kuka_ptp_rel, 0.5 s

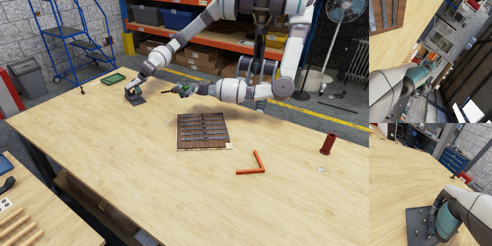R joints 5 50 3 98 14 -72 79, 532 -669 2, 7 2 -100, 40 -92 1, 0, tips 24 50 133, 28 65 135, 9 54 84. L joints 55 7 -85 90 -77 -67 -99, 633 -255 294, 43 -37 82, -89 -3 45, 0, tips 85 -116 98, 32 -56 97, 7 -50 89. Torso joints 524. Base. Camera 1591 313 844, -70 -39 -60, -47 88 -3

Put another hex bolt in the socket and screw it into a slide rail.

R: PTP_REL {A1 0.11, A2 0.48, A3 0.54, A4 0.82, A5 0.64, A6 -1.05, A7 -0.32}
